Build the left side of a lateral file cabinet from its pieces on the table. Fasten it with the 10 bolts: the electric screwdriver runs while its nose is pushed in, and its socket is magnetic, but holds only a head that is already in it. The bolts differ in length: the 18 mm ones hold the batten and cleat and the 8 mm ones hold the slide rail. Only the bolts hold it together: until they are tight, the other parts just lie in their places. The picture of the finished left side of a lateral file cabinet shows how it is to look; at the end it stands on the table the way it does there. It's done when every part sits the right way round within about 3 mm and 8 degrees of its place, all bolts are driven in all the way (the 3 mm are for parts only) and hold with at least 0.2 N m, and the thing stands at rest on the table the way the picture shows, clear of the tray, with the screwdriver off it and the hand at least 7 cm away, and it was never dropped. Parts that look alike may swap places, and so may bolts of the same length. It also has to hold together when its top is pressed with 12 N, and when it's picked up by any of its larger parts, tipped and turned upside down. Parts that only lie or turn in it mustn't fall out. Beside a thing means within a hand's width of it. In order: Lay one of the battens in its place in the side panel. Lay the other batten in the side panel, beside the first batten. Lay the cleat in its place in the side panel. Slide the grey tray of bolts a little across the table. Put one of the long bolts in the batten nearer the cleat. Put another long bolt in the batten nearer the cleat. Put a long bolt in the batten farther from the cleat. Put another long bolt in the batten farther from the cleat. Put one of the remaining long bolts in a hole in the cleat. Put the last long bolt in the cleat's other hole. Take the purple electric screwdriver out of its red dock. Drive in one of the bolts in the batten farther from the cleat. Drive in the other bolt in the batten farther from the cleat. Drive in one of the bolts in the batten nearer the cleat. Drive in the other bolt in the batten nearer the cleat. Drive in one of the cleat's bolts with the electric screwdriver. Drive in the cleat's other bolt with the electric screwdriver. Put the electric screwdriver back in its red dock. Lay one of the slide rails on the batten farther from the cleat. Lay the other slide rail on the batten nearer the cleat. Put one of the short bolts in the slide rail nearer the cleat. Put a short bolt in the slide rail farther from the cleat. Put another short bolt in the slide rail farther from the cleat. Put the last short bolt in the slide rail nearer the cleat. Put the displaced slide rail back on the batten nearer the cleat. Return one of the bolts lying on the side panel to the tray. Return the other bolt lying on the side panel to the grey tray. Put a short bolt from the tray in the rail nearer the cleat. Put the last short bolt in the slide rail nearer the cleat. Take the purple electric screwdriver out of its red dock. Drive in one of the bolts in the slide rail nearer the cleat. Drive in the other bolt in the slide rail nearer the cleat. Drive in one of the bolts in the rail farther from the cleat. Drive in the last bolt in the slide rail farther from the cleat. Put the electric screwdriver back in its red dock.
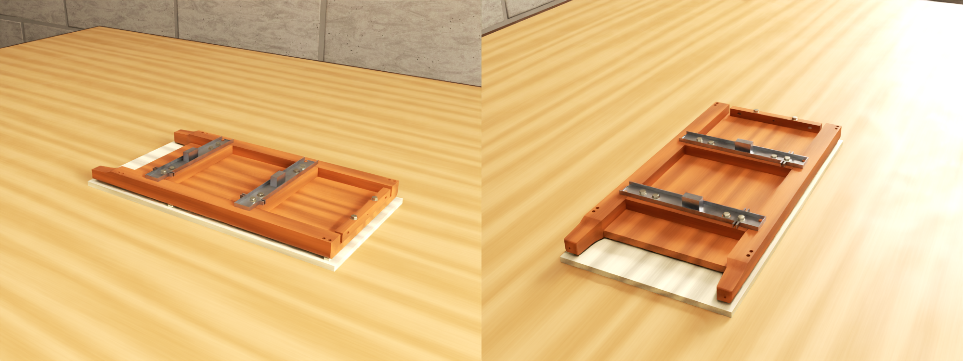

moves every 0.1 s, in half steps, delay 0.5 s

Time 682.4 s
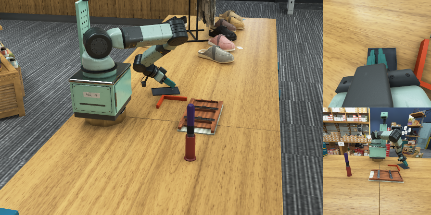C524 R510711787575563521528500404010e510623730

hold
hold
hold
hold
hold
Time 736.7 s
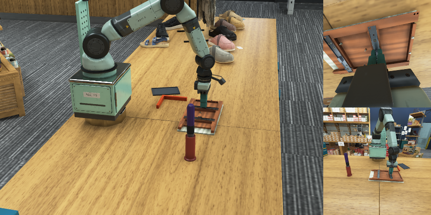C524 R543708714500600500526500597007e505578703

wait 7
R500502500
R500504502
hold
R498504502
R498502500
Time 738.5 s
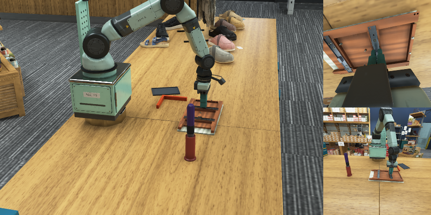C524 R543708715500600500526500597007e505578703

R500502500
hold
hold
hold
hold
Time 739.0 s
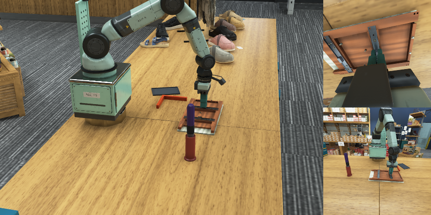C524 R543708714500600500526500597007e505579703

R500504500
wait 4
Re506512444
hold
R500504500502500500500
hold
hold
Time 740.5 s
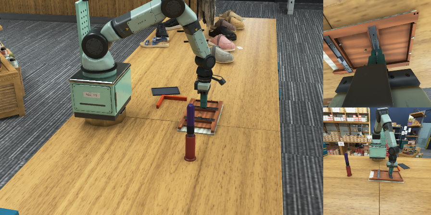C524 R543708714500600500526500597007e505580695

R500502500500500500514
hold
hold
hold
hold
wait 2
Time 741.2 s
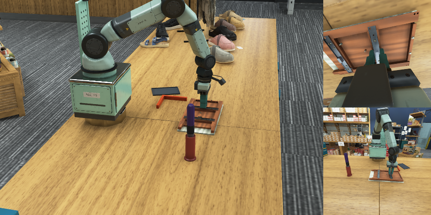C524 R543708714500600500526500597021e505580696

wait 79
R500498500
R500490500
R500482498500504498500
R498476494500516496500
R496474486498530496500
R493482478496544494500
R493492472494556490490
R493496470492562490500
R493498470492560490500
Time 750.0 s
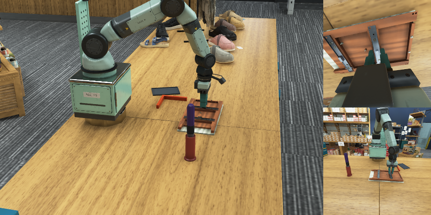C524 R543706714501600500529500596021e504577696

R493510476494548492500
R493522482494534496500
R498524490496518498500
R500518498
hold
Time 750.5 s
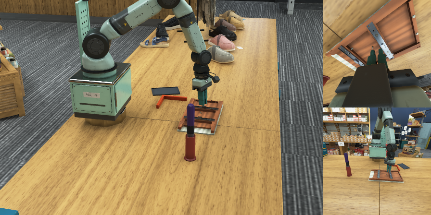C524 R542702707507600493570500571011e500571705

R500504502
hold
hold
hold
hold
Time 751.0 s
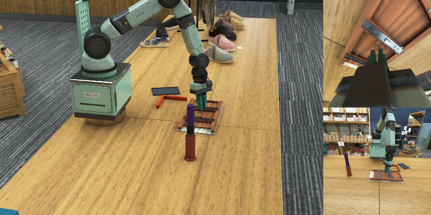C524 R540707704508599489584500555011e502575710

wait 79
R500504498
R500508496500502500500
R500510496
R500510500
R500512500
R500510500
R500508500
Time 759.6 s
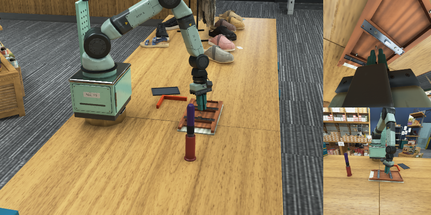C524 R541708704508599489583500555011e502576710

R500506500
R500504500
R500504500
R500504500
R500506500
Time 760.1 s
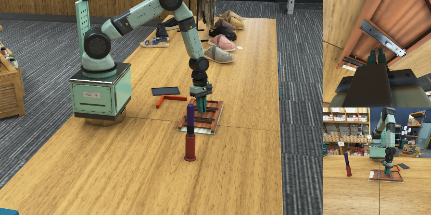C524 R541710704508599488584500555011e503578710

hold
R500504500
R502504500
R502506500
R500500500
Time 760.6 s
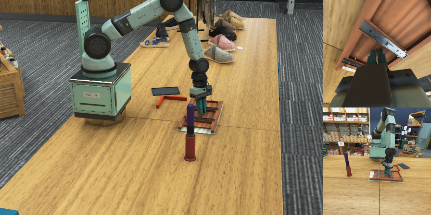C524 R541712704508599488584500555011e504579710

hold
hold
hold
hold
hold
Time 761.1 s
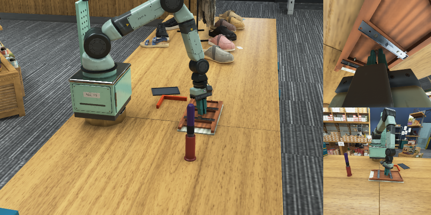C524 R541713704508599489584500555011e504579710

hold
hold
R500498500
hold
hold
R500500500500500500497
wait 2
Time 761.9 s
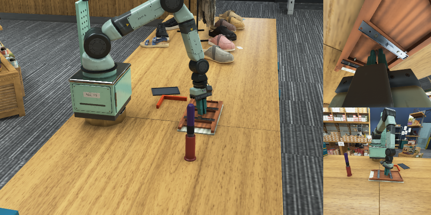C524 R541712704508599488584500555011e504579710

hold
R500500500500500500497
hold
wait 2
R500500500500500500505
hold
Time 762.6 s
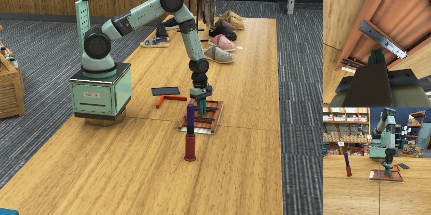C524 R541712704508599488584500555006e504579710

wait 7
R500498500
R500488500
R498476502
R496458510500496502500
R491452528500490502500
R480464559500478500500
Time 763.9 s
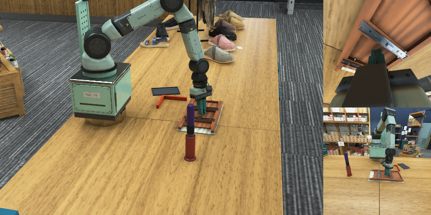C524 R541712704508599488584500555006e504579710

R469482585500468500500
R465492597500462500500
R463498599500462500500
R463502599500462500500
R465504599500462500500
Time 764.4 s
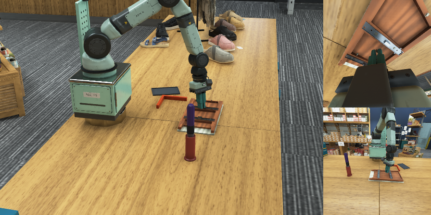C524 R539703709508599489581500559006e499571713

R465504601502462500500
R465506599502462500500
R465510597500464500500
R465514597500464500500
R465516599500462500500
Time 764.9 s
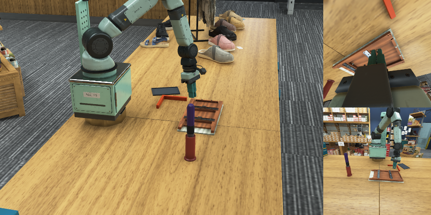C524 R529702735512599492555500584006e492569730

R467518595500462500500
R465520597500462500500e480526553
R469522589500466500500
R474528571500474500500
R482530549502482500500
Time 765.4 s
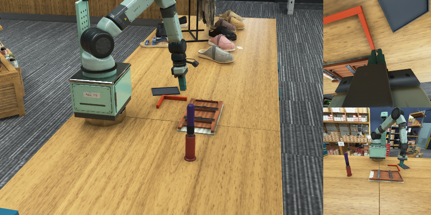C524 R519705762514599497522500598006e486572745

R491524524
R496518508
R502510500500500500500
hold
hold
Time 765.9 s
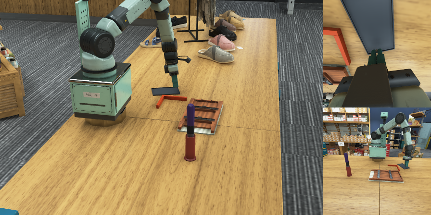C524 R511711785514599501492500600006e482580756

R500500500
hold
hold
hold
R500502500
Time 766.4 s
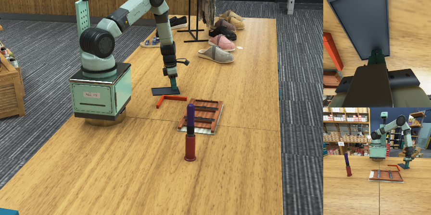C524 R510715787514599502489500599006e482583758

R500504500
R500504500
R500504500
hold
R500500500
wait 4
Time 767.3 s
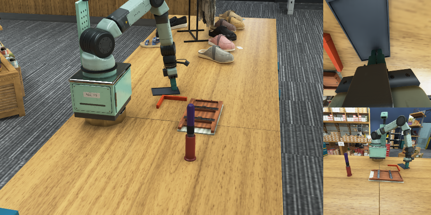C524 R510715787514599502489500599006e482583758

hold
hold
R500500500500500500514
R500500500500500500507
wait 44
R500496500
R500488500
R500480494500502500500
R503470480500510500500
R507466460500524502500
R510470436500540504500
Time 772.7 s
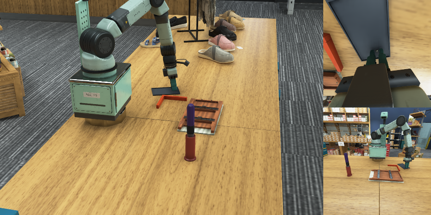C524 R510715787514599502489500599013e482583758

R515474417500550504497
R515478409500554504507
R517480403500558504500
R517484407500558504500
R519486403502560504500
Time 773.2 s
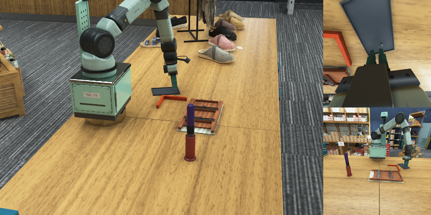C524 R512708778512599500508500600013e483575752

R517488405502558504500
R517490401502558504500
R517492403502558504500
R517492403504558504500
R517492405504558502500
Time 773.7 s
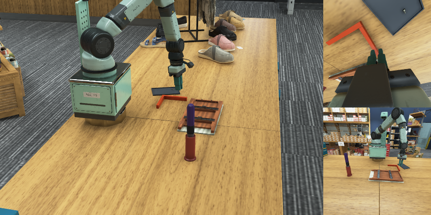C524 R516703753507600496558499581010e487568738

R517496405502558502500
R517498405502558502500
R519500403504560500500
R517504407504556500500e510504434
R513510419504550500500
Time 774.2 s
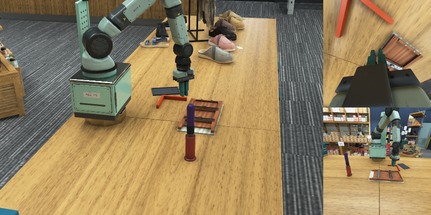C524 R521700726502600496593500538010e493565718

R512520440502538500500
R509524460502524500500
R503522482500510500500
R502514496
R500508500
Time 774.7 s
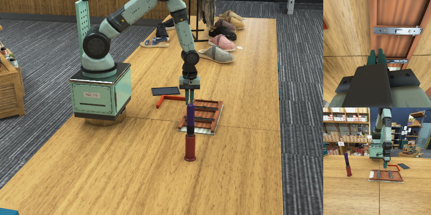C524 R526701701500600500599500485010e497566700

R500504500
hold
hold
hold
hold
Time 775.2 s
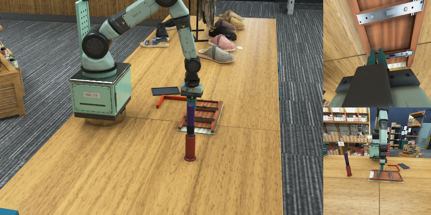C524 R527706696500600500597500474010e500570696

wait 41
R500504500
R500508502
R500510502
R500510500
R500508500
R500508500
R500508500
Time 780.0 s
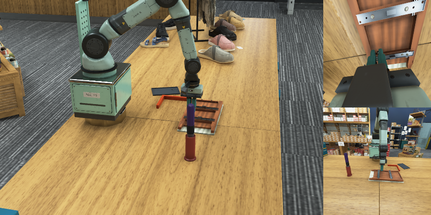C524 R527707696500600500597500474010e500571696

R500508500
R500508500
R500508500
R500508500
R500508500
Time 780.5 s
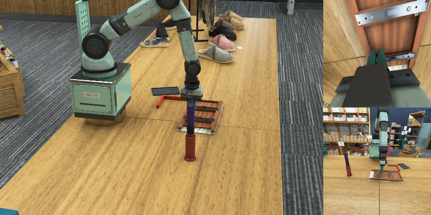C524 R527709696500600500597500474010e501573696

R500508500
hold
hold
hold
hold
